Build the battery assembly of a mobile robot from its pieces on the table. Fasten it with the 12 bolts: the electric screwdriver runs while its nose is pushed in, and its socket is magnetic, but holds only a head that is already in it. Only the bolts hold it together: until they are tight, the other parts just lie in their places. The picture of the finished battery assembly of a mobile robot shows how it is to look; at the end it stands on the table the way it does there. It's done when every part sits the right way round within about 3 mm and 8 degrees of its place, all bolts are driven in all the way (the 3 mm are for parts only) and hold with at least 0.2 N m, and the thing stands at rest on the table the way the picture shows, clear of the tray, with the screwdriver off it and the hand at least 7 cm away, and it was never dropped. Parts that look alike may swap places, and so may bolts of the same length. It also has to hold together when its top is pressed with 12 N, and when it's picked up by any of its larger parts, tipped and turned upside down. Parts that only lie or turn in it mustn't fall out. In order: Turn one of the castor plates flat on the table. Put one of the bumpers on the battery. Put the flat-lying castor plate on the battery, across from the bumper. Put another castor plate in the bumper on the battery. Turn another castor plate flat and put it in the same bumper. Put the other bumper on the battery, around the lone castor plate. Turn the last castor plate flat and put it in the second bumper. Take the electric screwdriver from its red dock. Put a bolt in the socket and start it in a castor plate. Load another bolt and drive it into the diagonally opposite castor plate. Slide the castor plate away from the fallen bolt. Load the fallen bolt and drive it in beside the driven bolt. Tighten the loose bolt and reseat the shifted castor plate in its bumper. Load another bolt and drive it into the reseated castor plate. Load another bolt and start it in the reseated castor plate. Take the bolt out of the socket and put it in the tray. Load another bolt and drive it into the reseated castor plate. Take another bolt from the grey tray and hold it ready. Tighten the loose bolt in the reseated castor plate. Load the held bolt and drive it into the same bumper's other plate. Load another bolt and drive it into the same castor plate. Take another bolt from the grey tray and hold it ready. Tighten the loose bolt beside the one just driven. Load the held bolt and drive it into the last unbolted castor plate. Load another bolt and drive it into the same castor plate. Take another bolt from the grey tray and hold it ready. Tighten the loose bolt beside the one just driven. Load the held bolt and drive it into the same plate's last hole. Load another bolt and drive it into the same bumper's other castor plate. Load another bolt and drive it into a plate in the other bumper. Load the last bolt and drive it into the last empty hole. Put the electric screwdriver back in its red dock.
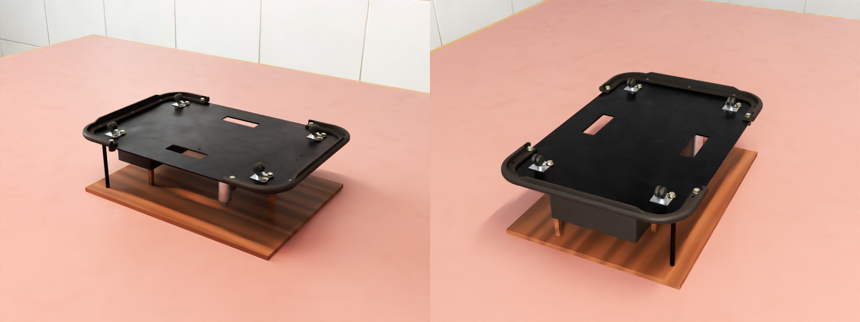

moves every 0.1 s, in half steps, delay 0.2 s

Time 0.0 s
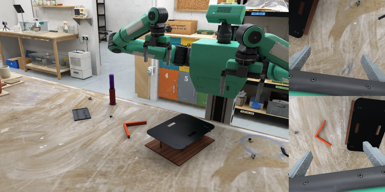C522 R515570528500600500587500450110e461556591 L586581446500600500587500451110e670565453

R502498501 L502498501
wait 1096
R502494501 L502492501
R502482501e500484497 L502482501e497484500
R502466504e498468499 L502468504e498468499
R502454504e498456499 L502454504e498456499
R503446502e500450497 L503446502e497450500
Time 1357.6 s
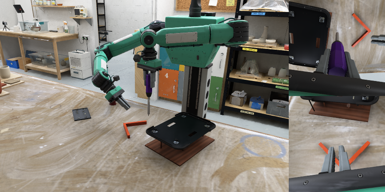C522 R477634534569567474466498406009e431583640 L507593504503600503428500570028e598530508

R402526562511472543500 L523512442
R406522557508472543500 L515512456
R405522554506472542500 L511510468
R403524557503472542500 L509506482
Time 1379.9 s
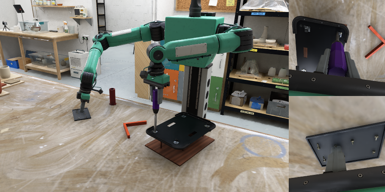C522 R403661575476597490535500406000e424568665 L514603486503600503429500570028e603538505

L499498502
L500500503
L504500501
hold
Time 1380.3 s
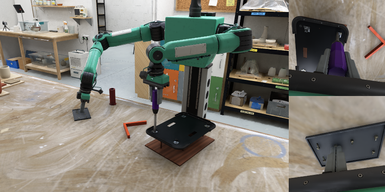C522 R403661575476597490535499406001e424568665 L514604485504600503429501570028e602538505

hold
hold
R502500504500500500506
hold
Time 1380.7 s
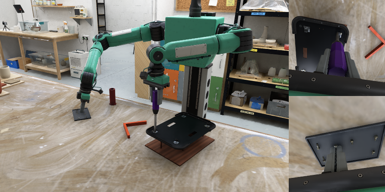C522 R403661575476597490535499406001e424568665 L514604485503600503429501570028e603538505

hold
hold
hold
hold
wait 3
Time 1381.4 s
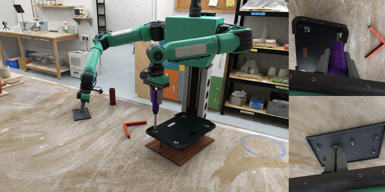C522 R403661575476597490535499406002e424568665 L514604485503600503429501570028e603538505

hold
hold
hold
hold
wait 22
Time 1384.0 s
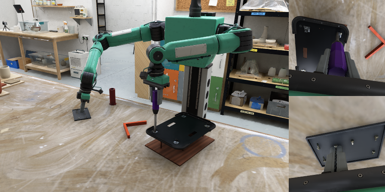C522 R403661575476597490535499406002e424568665 L514604485503600503429501570028e603538505

hold
hold
hold
hold
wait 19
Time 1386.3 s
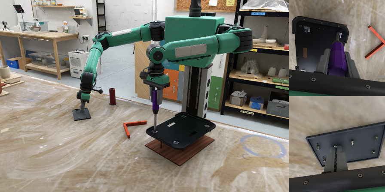C522 R403661575476597490535499406002e424568665 L514604485503600503429501570028e603538505

hold
hold
hold
hold
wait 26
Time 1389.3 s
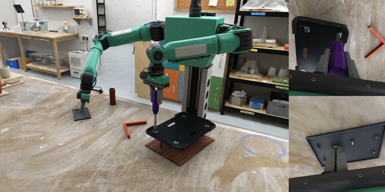C522 R403661575476597490535499406002e424568665 L514604485503600503429501570028e603538505

hold
hold
hold
hold
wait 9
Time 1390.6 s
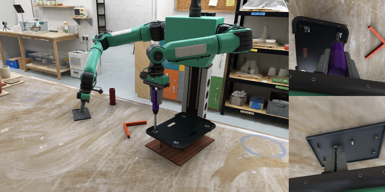C522 R403661575476597490535499406002e424568665 L514604485503600503429501570028e603538505

hold
hold
hold
hold
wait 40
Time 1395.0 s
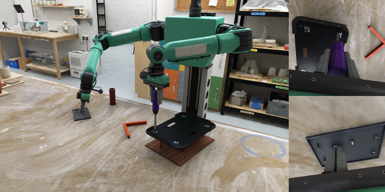C522 R403661575476597490535499406002e424568665 L514604485503600503429501570028e603538505

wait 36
R502496501
R503488502 L503500502
R502478501 L504502501
R507470500501502498500 L504504501
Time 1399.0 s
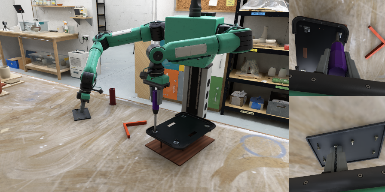C522 R403661575476597490535499406002e424568665 L514604485504600503429501570028e603538505

R519464494503504492500 L504506501
R536462485504508488500 L506508499
R548466476505512484500
R561470468507516478500e499496457 L506506499
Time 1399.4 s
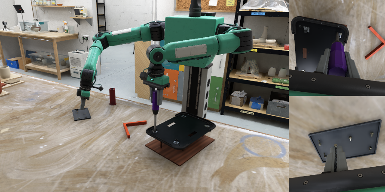C522 R405655575478597492534499406002e423566665 L514605486503600502429500570028e603539505

R577476463507520470500 L503506502
R588478458506522465500
R596480454506522462500 L503506500
R598480451506524462500
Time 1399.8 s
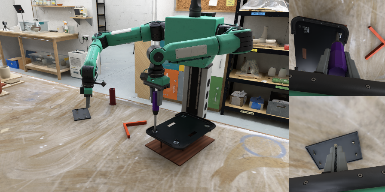C522 R417649568494600497522499403002e423565658 L514605485503600503429500570028e603539505

R600478449504524461500 L504506498
R600478445501524461500 L506504499
R598480445499526462500e513520460 L503504502
R600480445497526460500
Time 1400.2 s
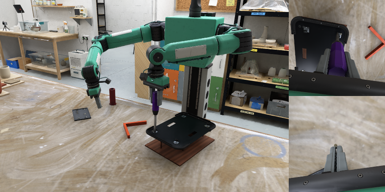C522 R438645558523597500504499400002e425569648 L514605485503600503429500570028e602539505

R598478445494526461500
R598480445493524462500 L503504500
R596482444491524461500
R597480443489526462500
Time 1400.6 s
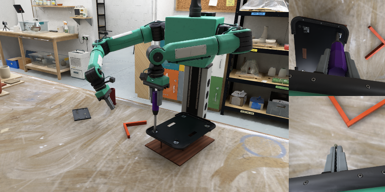C522 R459641545549587492485499401002e428574641 L514605485503600503429500570028e602539505

R593476445487526463500
R592476446486524465500e520540487
R582478449487522468500
R572482456487520473500
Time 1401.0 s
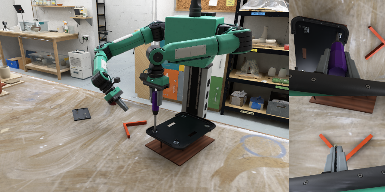C522 R480637533568569475467500406002e432583638 L514605485503600503429500570028e602539505

R558486466489516477500
R541486475490512483500
R526490485493508490500
R517494490496504495500
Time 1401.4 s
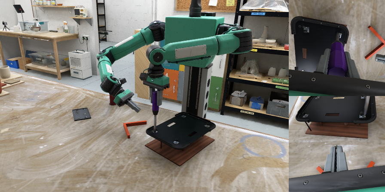C522 R495633523576551460453501412002e436590636 L514605485503600503429500570028e602539505

hold
hold
hold
hold
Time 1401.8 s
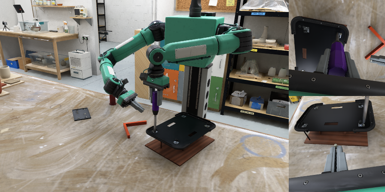C522 R499632521577545456450500413002e437593636 L514605485503600503429500570028e602539505

hold
hold
hold
hold
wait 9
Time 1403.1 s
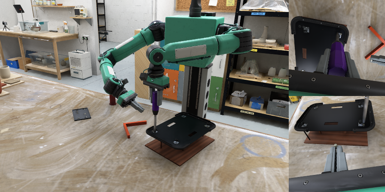C522 R499632521577545456450500413002e437593636 L514605485503600503429500570028e602539505

hold
hold
hold
hold
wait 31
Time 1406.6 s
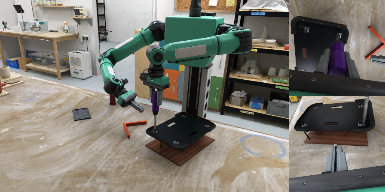C522 R499632521577545456450500413002e437593636 L514605485503600503429500570028e602539505

hold
hold
hold
hold
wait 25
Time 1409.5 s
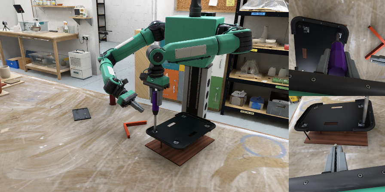C522 R499632521577545456450500413002e437593636 L514605485503600503429500570028e602539505

hold
hold
hold
hold
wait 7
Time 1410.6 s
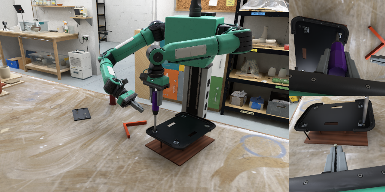C522 R499632521577545456450500413002e437593636 L514605485503600503429500570028e602539505

hold
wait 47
L503506502
hold
L504506501
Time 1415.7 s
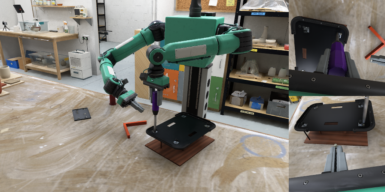C522 R499632521577545456450500413002e437593636 L514605485503600503429500570028e602539505

L504506501
hold
hold
L503508500
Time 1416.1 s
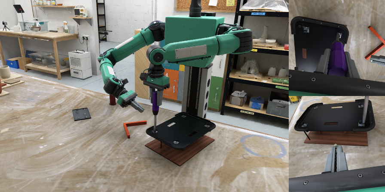C522 R499632521577545456450500413002e437593636 L514605485503600503429500570028e603539505

hold
hold
hold
hold
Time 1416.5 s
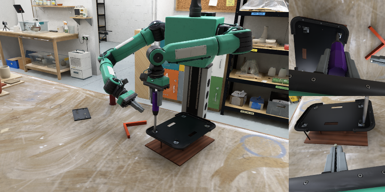C522 R499632521577545456450500413002e437593636 L514606485503600503429500570028e602539505

L504506501
hold
hold
L504506501
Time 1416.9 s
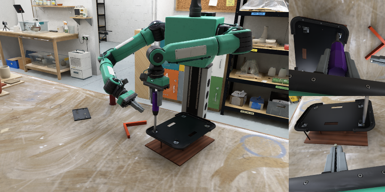C522 R499632521577545456450500413002e437593636 L514606485503600503429500570028e602539505

hold
L504508501
hold
hold
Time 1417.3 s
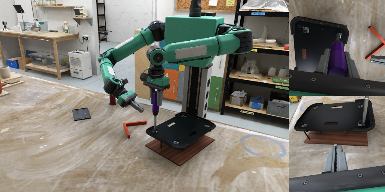C522 R499632521577545456450500413002e437593636 L514606485503600503429500570028e603539505

hold
L502506501
hold
hold
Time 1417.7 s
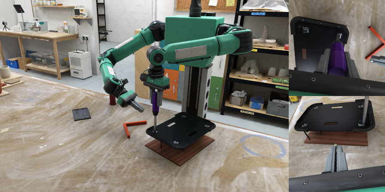C522 R499632521577545456450500413002e437593636 L514606485503600503429500570028e603540505

hold
hold
hold
hold
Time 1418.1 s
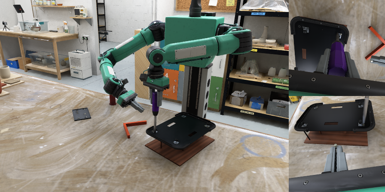C522 R499632521577545456450500413002e437593636 L514606485503600503429500570028e602540505

hold
L503506500
hold
hold
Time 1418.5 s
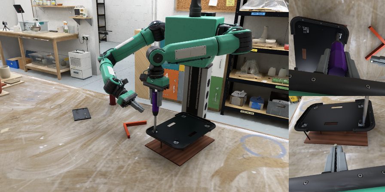C522 R499632521577545456450500413002e437593636 L514606485503600503429500570028e602540505

L503506502
hold
hold
hold
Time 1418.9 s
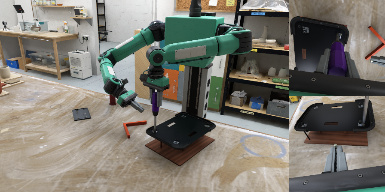C522 R499632521577545456450500413002e437593636 L514606485503600503429500570028e602540505

hold
hold
hold
hold
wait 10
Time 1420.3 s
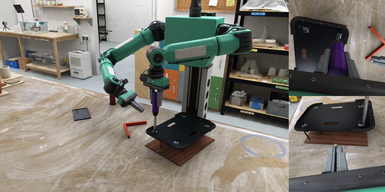C522 R499632521577545456450500413002e437593636 L514606485503600503429500570028e602540505

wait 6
L504502501
L504498501
L504496501
L504494501
L503492502
L503488502
